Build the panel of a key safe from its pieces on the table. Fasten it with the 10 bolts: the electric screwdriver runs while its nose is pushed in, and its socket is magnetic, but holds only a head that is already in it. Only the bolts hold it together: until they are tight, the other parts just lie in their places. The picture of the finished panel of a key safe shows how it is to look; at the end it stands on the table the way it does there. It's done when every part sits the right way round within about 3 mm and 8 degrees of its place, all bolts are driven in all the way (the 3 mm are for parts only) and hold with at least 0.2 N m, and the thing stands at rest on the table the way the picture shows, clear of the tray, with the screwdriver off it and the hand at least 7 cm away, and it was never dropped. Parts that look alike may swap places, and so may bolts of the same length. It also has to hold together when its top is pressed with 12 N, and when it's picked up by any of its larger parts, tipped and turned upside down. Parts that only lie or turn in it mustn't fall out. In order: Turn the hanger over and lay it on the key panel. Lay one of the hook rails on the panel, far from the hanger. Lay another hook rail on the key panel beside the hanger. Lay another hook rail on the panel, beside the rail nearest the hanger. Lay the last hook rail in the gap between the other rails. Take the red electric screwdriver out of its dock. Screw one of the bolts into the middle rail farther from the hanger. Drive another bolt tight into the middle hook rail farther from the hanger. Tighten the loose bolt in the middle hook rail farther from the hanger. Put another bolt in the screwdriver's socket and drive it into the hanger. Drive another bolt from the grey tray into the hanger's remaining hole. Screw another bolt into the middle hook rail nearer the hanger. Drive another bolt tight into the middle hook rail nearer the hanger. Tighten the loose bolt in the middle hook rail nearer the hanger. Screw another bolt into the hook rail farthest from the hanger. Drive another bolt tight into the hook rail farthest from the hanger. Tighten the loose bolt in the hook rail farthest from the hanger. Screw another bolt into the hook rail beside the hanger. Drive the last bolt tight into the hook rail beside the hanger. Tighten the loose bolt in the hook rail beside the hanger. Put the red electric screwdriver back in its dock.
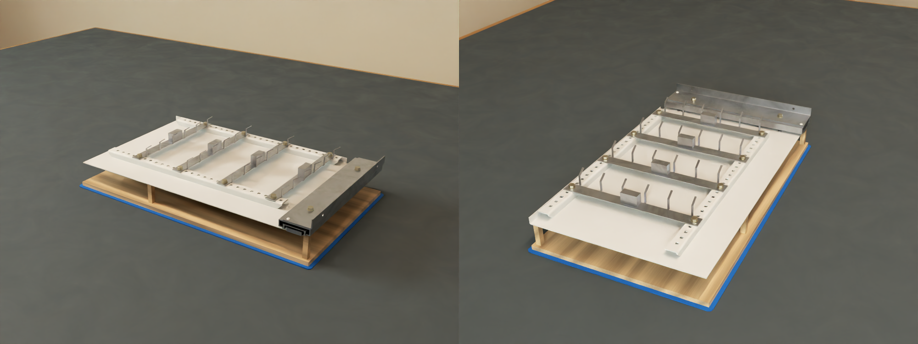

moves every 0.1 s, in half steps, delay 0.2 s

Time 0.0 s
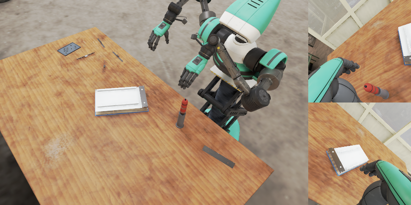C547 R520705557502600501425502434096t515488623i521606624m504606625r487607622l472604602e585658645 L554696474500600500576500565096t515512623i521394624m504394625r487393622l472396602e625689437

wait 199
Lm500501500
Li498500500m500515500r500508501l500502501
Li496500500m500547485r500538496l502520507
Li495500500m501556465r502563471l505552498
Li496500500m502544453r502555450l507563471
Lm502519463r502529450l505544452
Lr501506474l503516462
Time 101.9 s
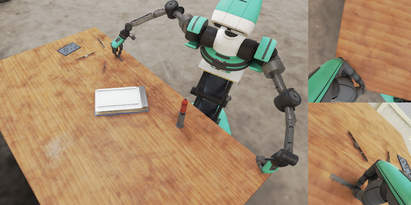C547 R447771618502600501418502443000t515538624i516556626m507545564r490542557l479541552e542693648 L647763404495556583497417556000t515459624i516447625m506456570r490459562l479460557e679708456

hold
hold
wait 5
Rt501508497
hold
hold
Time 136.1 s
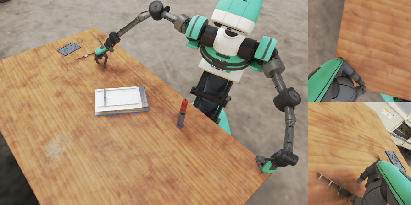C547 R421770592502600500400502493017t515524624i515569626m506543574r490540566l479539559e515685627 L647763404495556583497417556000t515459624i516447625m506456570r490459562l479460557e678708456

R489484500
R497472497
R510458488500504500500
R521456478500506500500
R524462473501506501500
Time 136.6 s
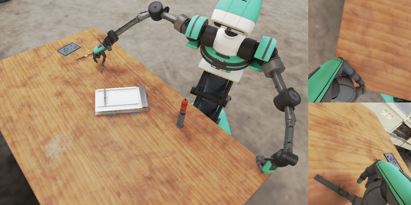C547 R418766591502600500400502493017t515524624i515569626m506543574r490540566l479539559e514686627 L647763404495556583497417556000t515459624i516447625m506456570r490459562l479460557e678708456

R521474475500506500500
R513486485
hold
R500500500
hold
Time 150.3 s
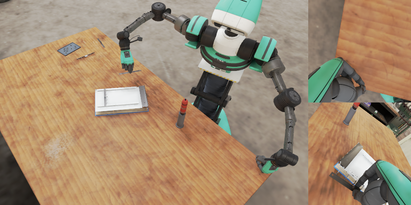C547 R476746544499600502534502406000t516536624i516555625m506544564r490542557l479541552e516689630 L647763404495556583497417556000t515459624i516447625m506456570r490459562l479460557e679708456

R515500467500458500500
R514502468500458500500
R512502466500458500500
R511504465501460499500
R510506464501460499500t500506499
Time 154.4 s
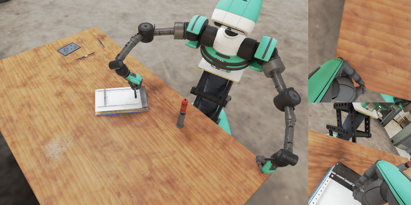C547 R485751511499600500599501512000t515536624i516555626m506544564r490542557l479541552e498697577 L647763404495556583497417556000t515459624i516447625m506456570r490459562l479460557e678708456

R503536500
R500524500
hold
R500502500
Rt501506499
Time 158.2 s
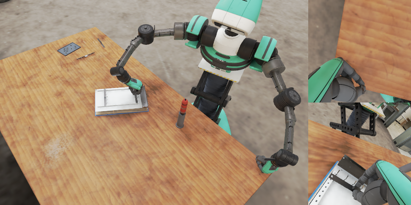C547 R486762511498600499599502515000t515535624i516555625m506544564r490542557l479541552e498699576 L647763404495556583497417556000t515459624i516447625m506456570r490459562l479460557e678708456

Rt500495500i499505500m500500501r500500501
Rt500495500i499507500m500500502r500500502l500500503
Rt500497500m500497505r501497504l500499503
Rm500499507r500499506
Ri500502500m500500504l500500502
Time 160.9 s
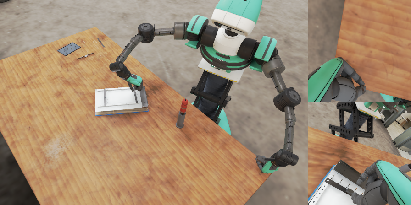C547 R485754511498600500599502515009t515529624i516564625m506543574r490540566l478539560e498697576 L647763404495556583497417556000t515459624i516447625m506456570r490459562l479460557e678708456

R500524500
R501516501
R501510501
R501506501
hold
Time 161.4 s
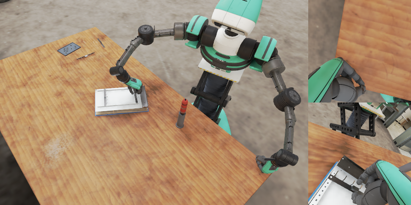C547 R485760511498600501599502516009t515529624i516564625m506543574r490540566l478539560e498699575 L647763404495556583497417556000t515459624i516447625m506456570r490459562l479460557e678708456

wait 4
Rt500504500i500496500
hold
hold
Rt500503500i500496500
Rt500503500i501496500
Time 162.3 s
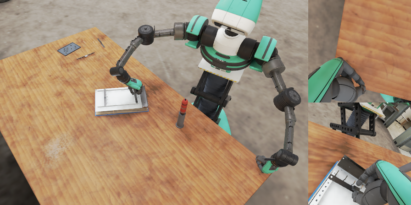C547 R485761511498600501599502516005t515532624i516561625m506543574r490540566l478539560e498699575 L647763404495556583497417556000t515459624i516447625m506456570r490459562l479460557e678708456

Rt500503500
Rt500503500i501496500
Rt500504500i500496500
Rt499500500i500496500
Rt500503499i500497499
Rt501507497i501494497m500500497r500500497l501501498
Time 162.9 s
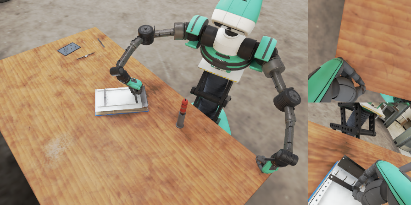C547 R485761511498600501599502515000t515536624i516556626m506543574r490540566l478539560e498699575 L647763404495556583497417556000t515459624i516447625m506456570r490459562l479460557e678708456

hold
Rt501508498i501493498m500500497r500500497l501501497
Rm500500497r500500497l501500497
Rm500500497r500500497
Rm500500497r500500497l500500498
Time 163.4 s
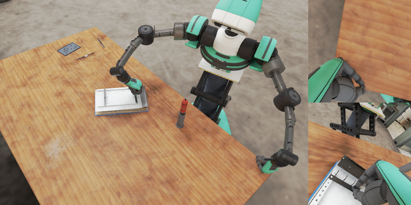C547 R485761511498600501599502515000t515537624i516556625m506543571r490540563l479540557e498699575 L647763404495556583497417556000t515459624i516447625m506456570r490459562l479460557e678708456

Rm500500497r500500497l500500498
Rt500507498m500500497
Rr500501498l500501498
Rm500501498
hold
Rr500501499l500501499
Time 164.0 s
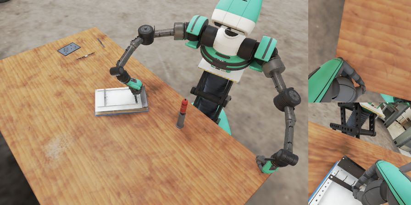C547 R485761511498600501599502516000t515537624i516555626m507543566r490541559l479540553e498699575 L647763404495556583497417556000t515459624i516447625m506456570r490459562l479460557e678708456

hold
Rr500501499
R500498500
R500496500
hold
R500494500t501507498
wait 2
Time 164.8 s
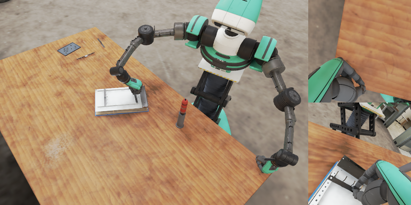C547 R485761511498600501599502516000t515537624i516555626m507544565r490542557l478541552e498699575 L647763404495556583497417556000t515459624i516447625m506456570r490459562l479460557e678708456

hold
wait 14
R500500500500500497500
R499500499502506487500
R499500499504512477500
hold
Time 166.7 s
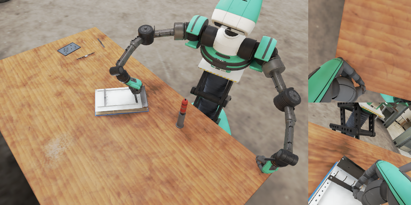C547 R485760511500600501599500515000t515537624i516555626m507544565r490542557l478541552e498699575 L647763404495556583497417556000t515459624i516447625m506456570r490459562l479460557e678708456

R499500501502504493500
hold
hold
Ri501492497
hold
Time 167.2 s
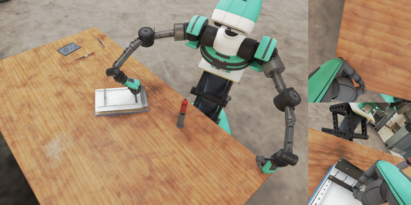C547 R485760511509600502599490510000t515537624i516555626m507544565r490542557l478541552e499701572 L647763404495556583497417556000t515459624i516447625m506456570r490459562l479460557e678708456

hold
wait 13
Ri501493498
R500500500
R500502500
R500504500
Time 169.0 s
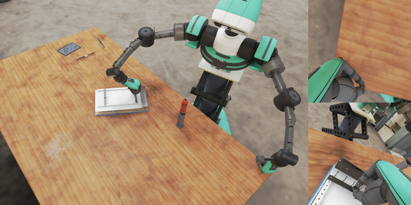C547 R485760511509600502599491510000t515537624i516555626m507544565r490542557l478541552e499701572 L647763404495556583497417556000t515459624i516447625m506456570r490459562l479460557e678708456

R500504500
hold
hold
R501500501
hold
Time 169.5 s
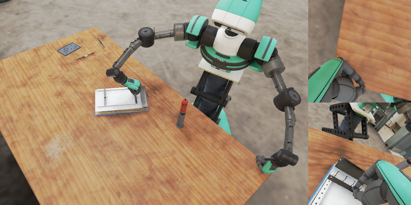C547 R485761511509600502599491510000t515537624i516555626m507544565r490542557l478541552e499701572 L647763404495556583497417556000t515459624i516447625m506456570r490459562l479460557e678708456

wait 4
Rt501505499i501494498
Rt500502499i500498499
Rt500499500i500501500
Rt500499500i500501500
Rt500498500i500502500
Rt500497500i500502500
Rt500495500i499506500m500500501r500500501l500500501
Rt500494500i499507500m500499505r500499504l500500503
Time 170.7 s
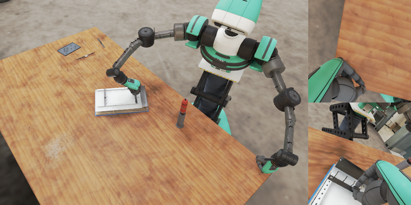C547 R485761511509600502599491510001t515535624i516557626m507544565r490542557l478541552e499701572 L647763404495556583497417556000t515459624i516447625m506456570r490459562l479460557e678708456

Rt500496500
Rm500501504l501498505
Rm500501503r500500502l500499503
R500496500m500500502r500500502
R500490500m500500502r500500502l500500502e499490499
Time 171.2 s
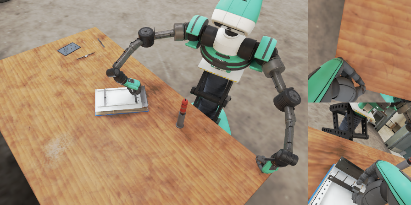C547 R485761511509600502599491510010t515529624i515564626m507544570r490541561l479540556e499701572 L647763404495556583497417556000t515459624i516447625m506456570r490459562l479460557e678708456

R499478501m500500502r500500502
R499468501r500500502
R501464501r500500502
R500462500m499499501l500499501
R500472500r500499501
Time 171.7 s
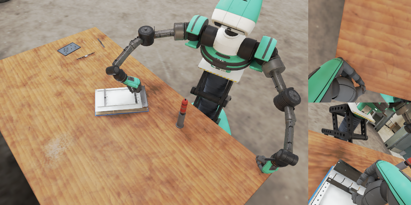C547 R485756511509600502599491510010t515529624i515565626m507544573r490541564l478540559e499699572 L647763404495556583497417556000t515459624i516447625m506456570r490459562l479460557e678708456

Rr500499501
Rl501500500
hold
hold
hold
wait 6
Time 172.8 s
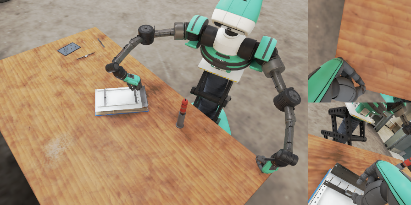C547 R485752511509600502599491510010t515529624i515565626m506543574r490540566l479539559e498698573 L647763404495556583497417556000t515459624i516447625m506456570r490459562l479460557e678708456

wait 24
Lt500498499i500502499
R501490501 L500496500t501490497i502509497
R500480500500502500500 L500492500t502481493i503518492m500500498r500500498l500500498
R493470498500516500500 L501488501t503474488i505524487m500500497r500500497
R486470497500538500500 L501488501i504524487m500500497l501499498
R482476495500554500500 L501488499i503525486m500500497r500499497l501499498
R479486495500560500500 L501486499497502500500i504524487m500500497r500499497l500499498
R478494494501562501500 L504482496492504500500m500500497l500500498
